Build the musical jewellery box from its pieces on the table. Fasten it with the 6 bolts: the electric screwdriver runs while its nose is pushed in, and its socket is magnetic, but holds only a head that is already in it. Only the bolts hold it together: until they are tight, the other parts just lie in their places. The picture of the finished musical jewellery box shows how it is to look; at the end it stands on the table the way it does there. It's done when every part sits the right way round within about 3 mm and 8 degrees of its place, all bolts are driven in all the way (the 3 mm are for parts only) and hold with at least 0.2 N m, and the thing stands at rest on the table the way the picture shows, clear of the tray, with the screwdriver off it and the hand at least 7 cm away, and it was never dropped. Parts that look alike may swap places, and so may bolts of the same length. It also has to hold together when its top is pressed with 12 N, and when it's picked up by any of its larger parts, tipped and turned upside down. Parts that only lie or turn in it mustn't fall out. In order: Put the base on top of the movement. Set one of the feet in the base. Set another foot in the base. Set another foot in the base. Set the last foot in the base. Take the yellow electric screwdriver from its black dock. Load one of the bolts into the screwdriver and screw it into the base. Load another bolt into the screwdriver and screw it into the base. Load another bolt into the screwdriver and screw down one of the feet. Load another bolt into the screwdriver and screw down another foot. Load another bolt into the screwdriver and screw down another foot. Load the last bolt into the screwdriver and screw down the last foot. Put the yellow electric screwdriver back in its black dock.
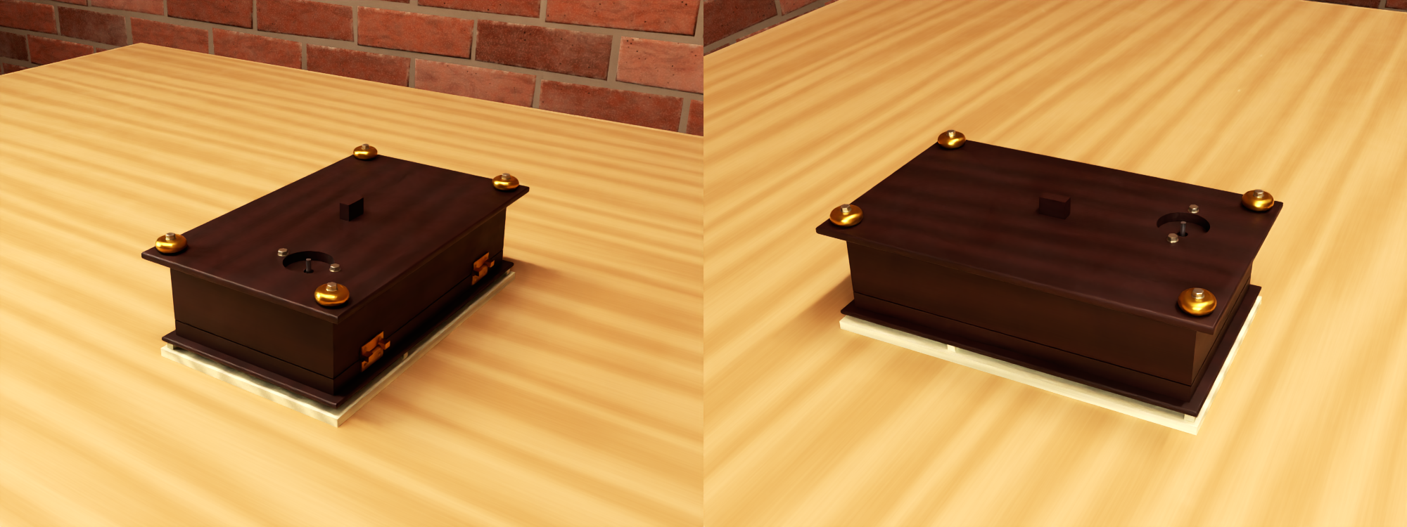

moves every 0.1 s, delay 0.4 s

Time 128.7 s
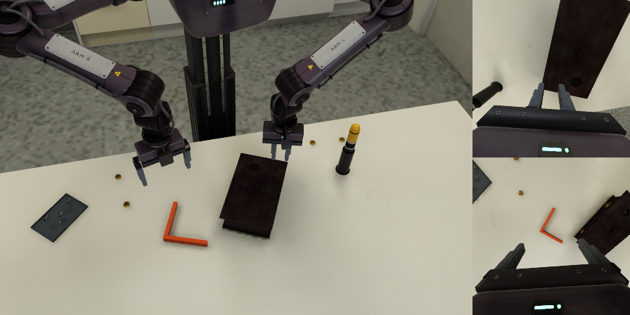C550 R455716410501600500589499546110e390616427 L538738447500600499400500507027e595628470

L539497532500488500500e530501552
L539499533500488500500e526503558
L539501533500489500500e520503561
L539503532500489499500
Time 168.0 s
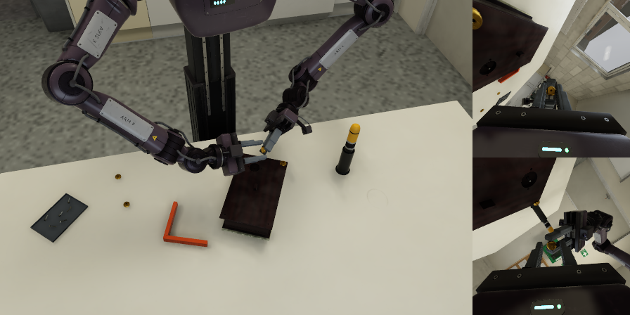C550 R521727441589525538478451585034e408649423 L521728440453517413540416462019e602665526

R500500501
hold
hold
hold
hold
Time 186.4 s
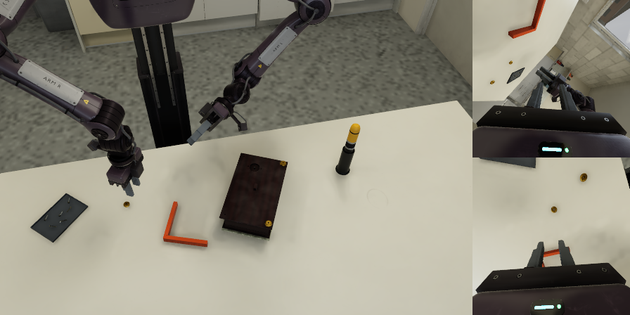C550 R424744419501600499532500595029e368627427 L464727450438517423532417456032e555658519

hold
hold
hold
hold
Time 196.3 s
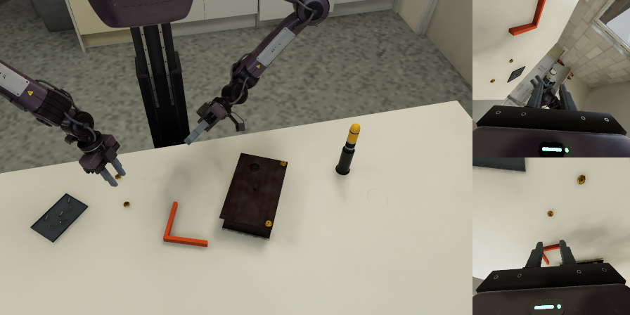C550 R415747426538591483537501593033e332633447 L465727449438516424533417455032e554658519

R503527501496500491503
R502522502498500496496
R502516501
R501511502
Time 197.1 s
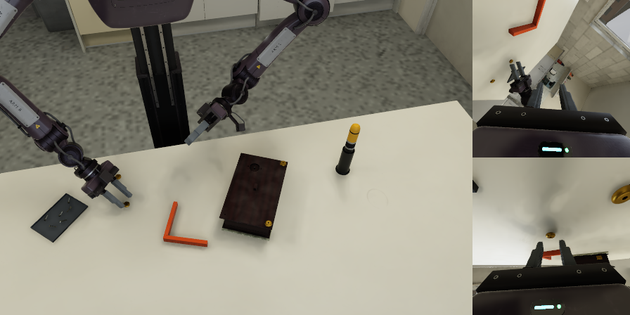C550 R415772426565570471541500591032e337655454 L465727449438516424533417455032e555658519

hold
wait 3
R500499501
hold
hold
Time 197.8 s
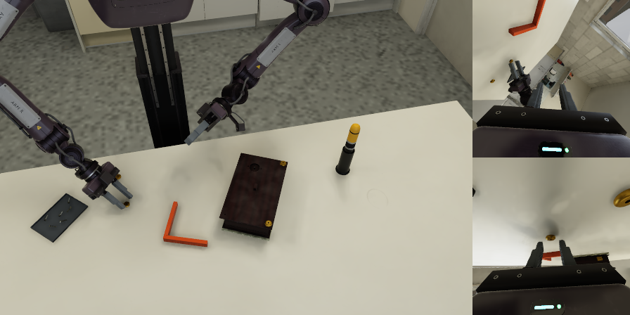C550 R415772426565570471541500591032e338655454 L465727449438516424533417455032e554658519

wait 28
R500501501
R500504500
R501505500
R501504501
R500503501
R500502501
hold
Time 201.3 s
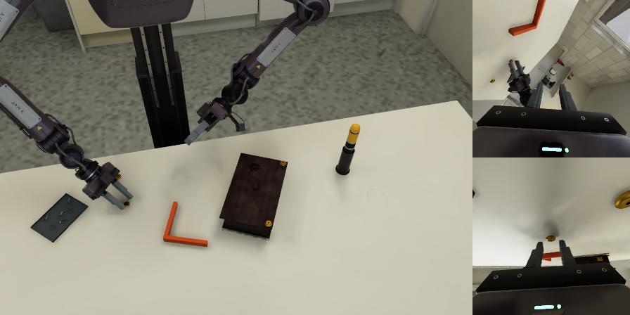C550 R415774425565570471541500591032e339657454 L465727449438516424533417455032e554658519

hold
R500500500500500501468
hold
R500500501500500500500
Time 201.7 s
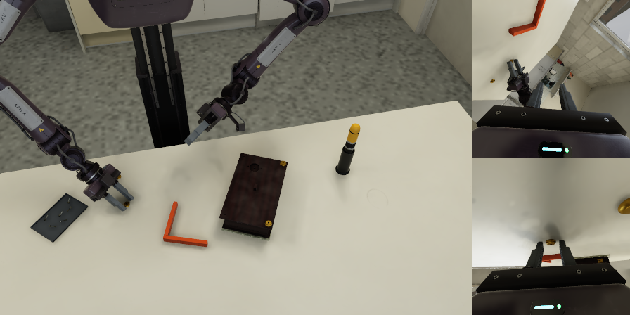C550 R415775425565570471541500591032e339657455 L465727449438516424533417455032e554658519

hold
hold
R500500500
hold
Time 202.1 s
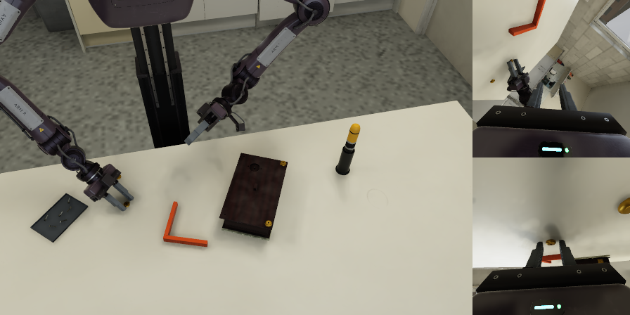C550 R415775425565571471541500591023e339657454 L465727449438516424533417455032e554658519

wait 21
R500499500
R500494500 L504499499496502496500
R500488500 L508499496492504492500
R501479500501501498500e491486497 L509499496486506486500
R502470501503503495500 L508499496480508481500
R504463501507507490500 L508500496476509478500
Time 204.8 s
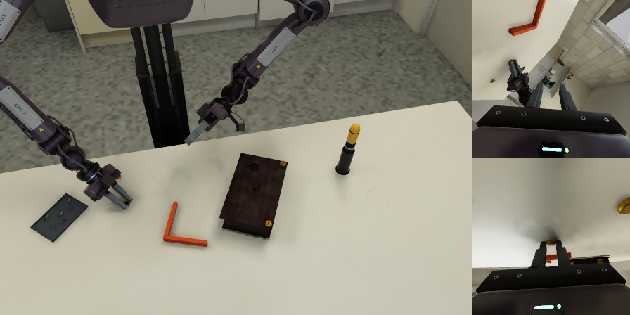C550 R415775425565571471541500591019e339657454 L465727449437516424532416456032e555658519

R507458501512511484500 L509500496475509477504
R511456501515513480500 L508499496475509478500
R515456501517513478500e488489508 L508499495474509479500
R521458500518511477500 L509500495474509479500
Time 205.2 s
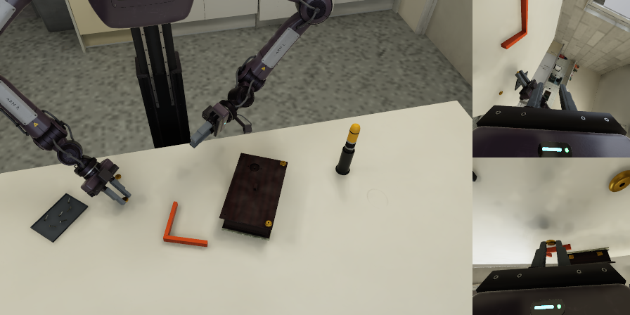C550 R416764425567568471544494590019e332649455 L469727447433513427506403477032e556656516

R527462499518510478500 L509500495473508479500
R533469500520509479500 L508500496473507480500e498499487
R538474500520508478500 L508499495472507481500
R540481500521507478500 L508498494472507481503
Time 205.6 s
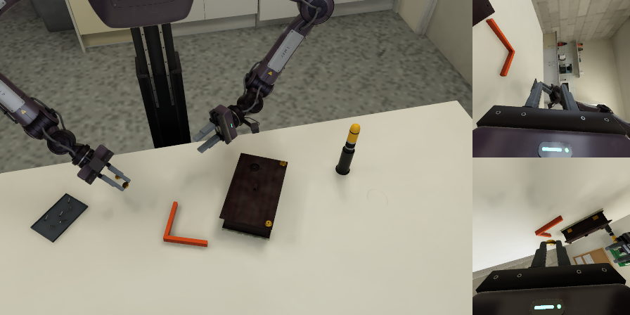C550 R421745425580553472553459574019e326644459 L473727445427509432471406518036e556654513

R542486500521505479500 L507499495472507482500
R543490501522503479500e527529495 L507499495471507482500
R543493503522502479500 L506499494471506483500
R543494505521501481500 L503500492473505485503
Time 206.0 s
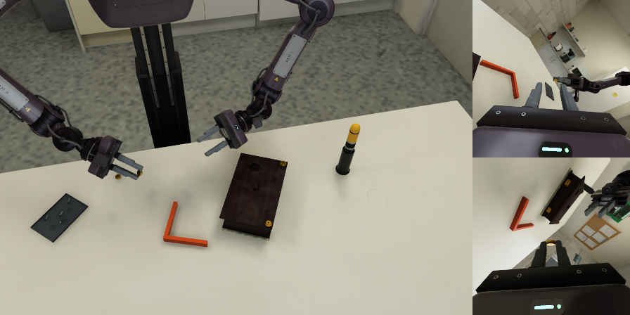C550 R437732425591532473541423549019e330651459 L477727442422505438450435557036e556654508

R541496507519500484500 L499499490477504488495
R535497509513500489500e527522502 L492499490486502493500
R528498511506500495500 L486499491
R519498509502500498500 L486499493500500499505
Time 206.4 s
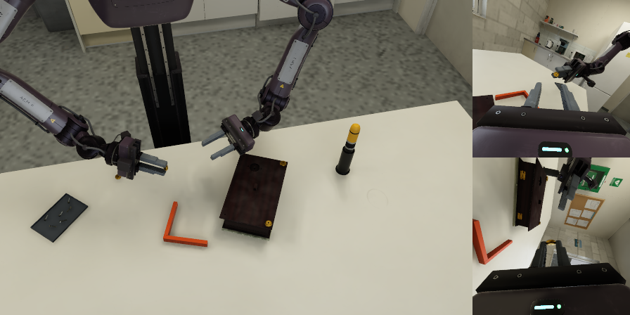C550 R456728425597510477514402517019e342664459 L480727439417501444445481581039e554655503

R511499508 L489499495
R505499505 L493500498
hold
hold
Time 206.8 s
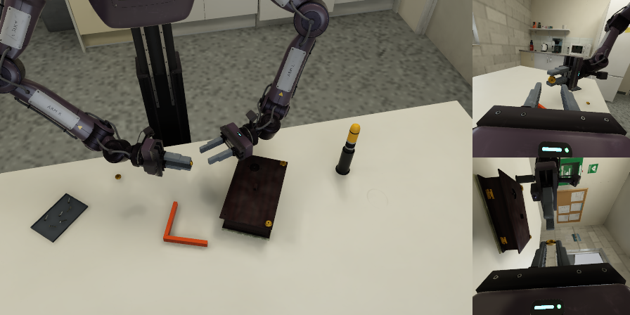C550 R472727429598500478500400500019e352672460 L476727434415499447447500585035e551657500

L500499501
hold
hold
hold
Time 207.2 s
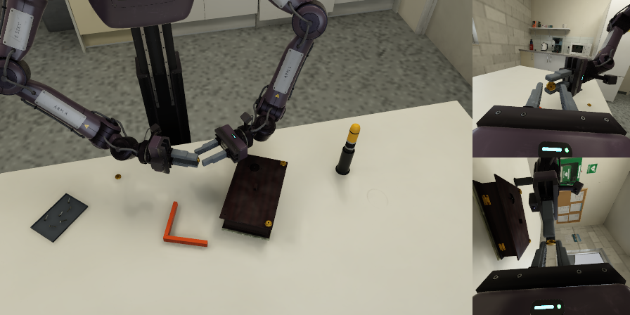C550 R474727430598500478500400500019e352672460 L474727433415500447447500585034e551657499

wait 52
L498499499
L497498498
L496498498
L496499499
L497499500
hold
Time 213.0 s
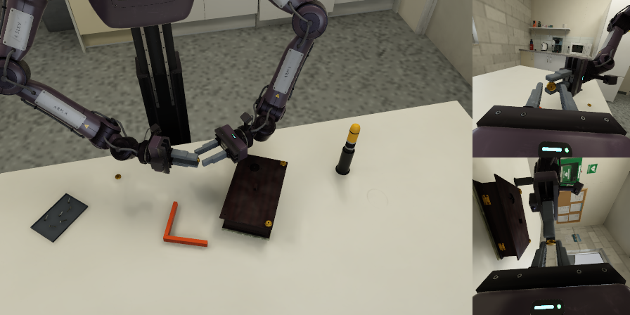C550 R474727430598500478500400500019e352672460 L474727432415500447447500585034e551657498

hold
L500499501500500500466
hold
hold
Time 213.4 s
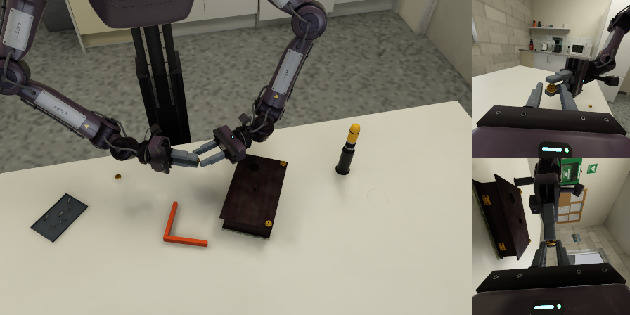C550 R474727430598500478500400500019e352672460 L473727432415500447447500585034e550657498

hold
hold
hold
hold
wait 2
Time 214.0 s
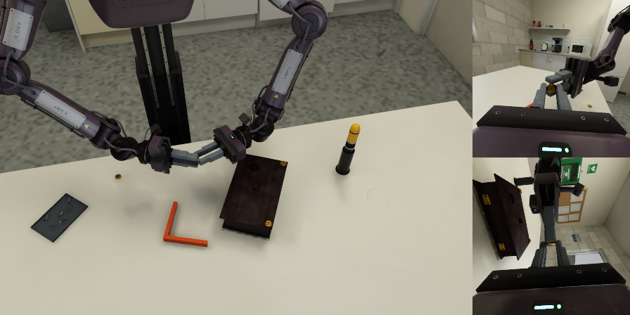C550 R474727430597500478500400500019e352672460 L473727432415500447447500585019e550657498

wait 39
R499500501500500500515
R499500501500500500513
hold
hold
R499499501
R493499502 L504499504
R485499504 L510499507
R477502507493501503500 L514499502502500496500
R471507510484502507500 L516500493505500491500
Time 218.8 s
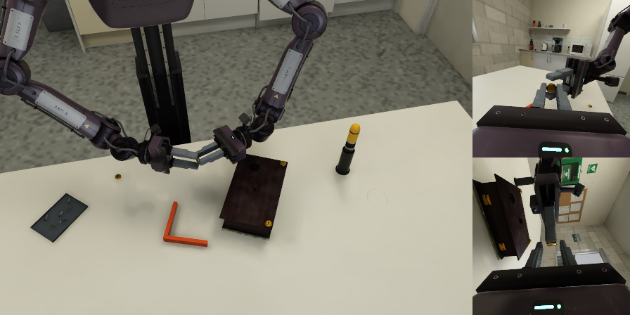C550 R474727430598500478500400500032e352672460 L473726432415500447447500585019e551657498

R472510510476502511500e486489499 L515502482510500483500e518464495
R477509507469502514500 L512505474516500474500e518455494
R480508505467501516500 L511508471519500470500e513458490
R481509506467501517500 L511509473519501469500
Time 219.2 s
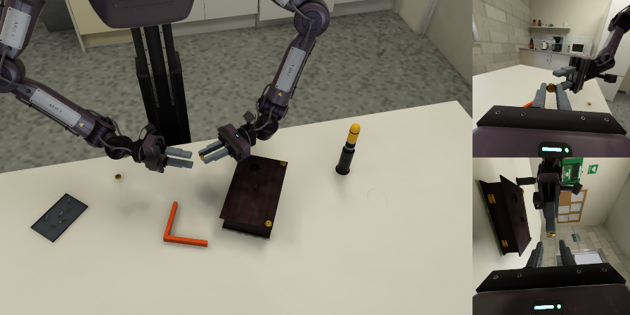C550 R466728432597502477504400508032e346669462 L478726432416505446446500584019e554651499

R482507506467500517500 L510511475519501468500
R483507507468499518500 L509513475520500468500
R483507506468498519500e495491495 L510518477520500468500
R482508506468497519500 L511522479519500468500
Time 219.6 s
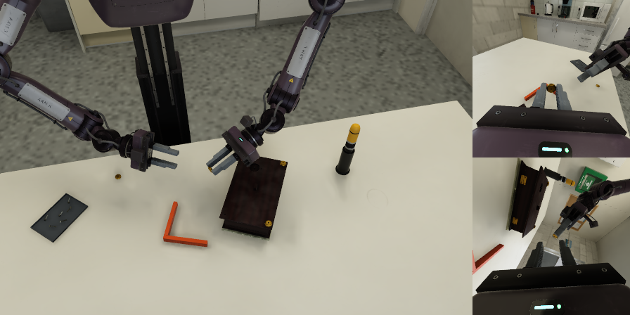C550 R456732435595511471525418551032e341665460 L484730420426548452446501584019e560634494

R483508506469495520500 L510527485519500469500
R483508507470495520500 L508531492519500470500
R482508507470494521500 L505531497514500477500
R483508507470493521500 L500528500507500487500
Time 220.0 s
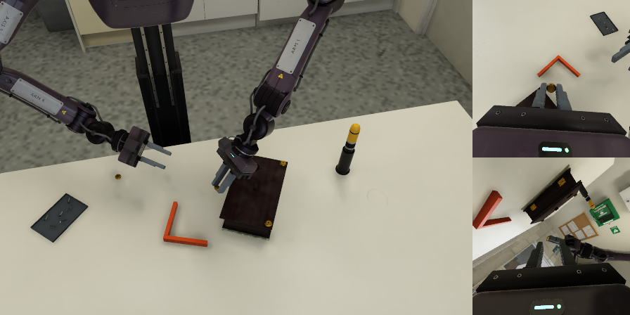C550 R449735438591522465541462583032e338661459 L489736409459587473448501585019e547625472

R484508506470492522500e495496503 L499523503503500494500e476524495
R485508508471491522500 L500516503
R484509508472490523500 L501509502
R483509506473490523500e494497505 L500504501
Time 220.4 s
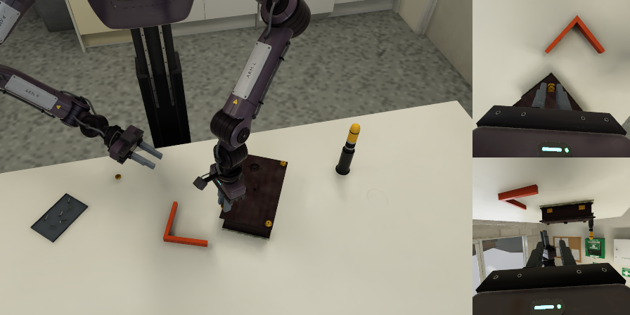C550 R440739440586532459537517591032e336658459 L493749405495600496448501586019e523631456

R483509505474489523500
R482509507474488524500e493498507 L499499502
R482508507475487524500
R483508507476486525500
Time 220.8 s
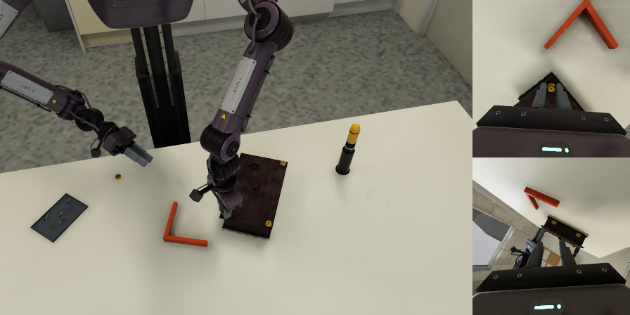C550 R433743442579542455510564576032e333657461 L493756405499600498448501586019e520636456

R484508506476486525500e495499507 L501499501
R483509506477485525500
R483509507478484526500e496500506
R484509506479484526500
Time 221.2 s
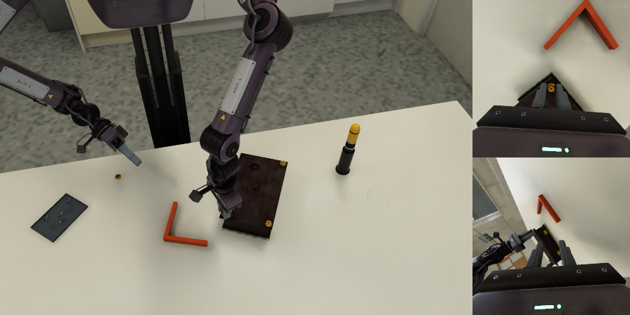C550 R425748445571551451470584545032e330655463 L492756405499600498448501586019e520636456

R484510507480483526500
R484510506481482527500e499501504
R484510506482481527500e497502508
R484512507483481527500
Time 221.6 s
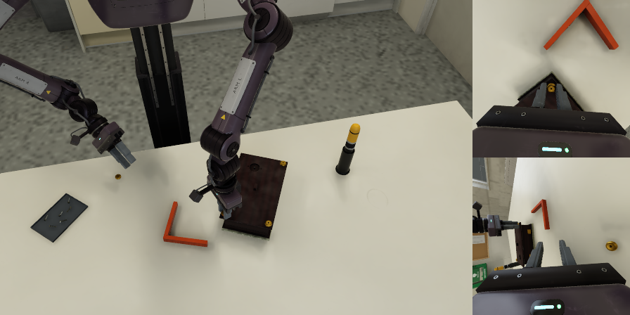C550 R417752447561559447432573504032e328656466 L492756405498600498448501586019e520636456

R483517507484481526500
R483522507486481525500e505509505
R487524506490486518500
R493523504496494508500
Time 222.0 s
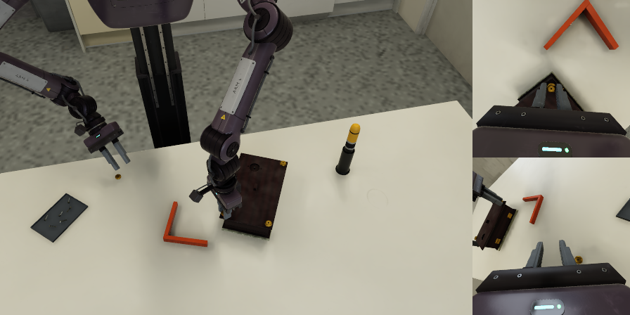C550 R409757450550567445413536465032e328657468 L492756405498600498448501586019e520636456

R498519502
R500514501
R501508501500500500500
hold
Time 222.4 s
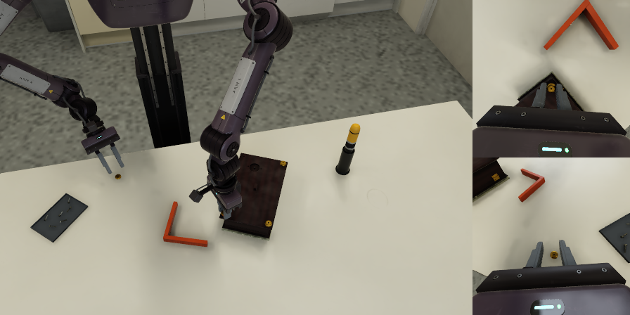C550 R403767452542571443419501442032e331662470 L492756405499600498448501586019e520636456

hold
hold
hold
hold
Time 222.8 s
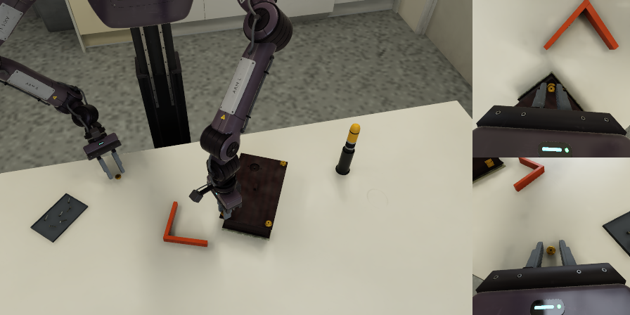C550 R402773452542571443419500441032e333664471 L492756405498600498448501586019e520636456

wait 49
L501500501
L501501501
L501502501
hold
hold
L501500502
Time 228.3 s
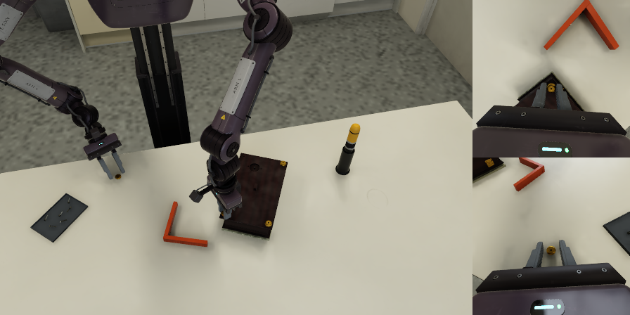C550 R402772452542571443419500441032e333664471 L492756405498600498448501586019e519636456

hold
hold
L501500501
hold
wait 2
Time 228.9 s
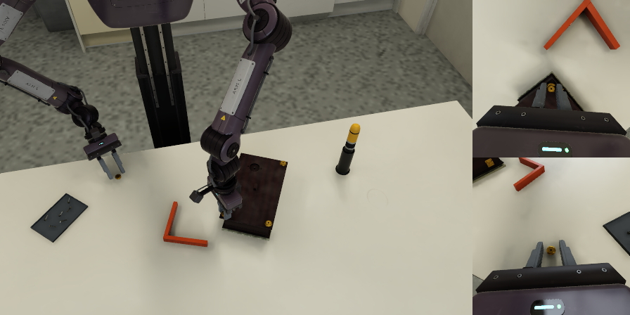C550 R402772452542571443419500441032e333664471 L492756405498600498448501586019e519636456

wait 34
R500500501
R501503502
R502505503
R501505502
R500504501
hold
R501501501
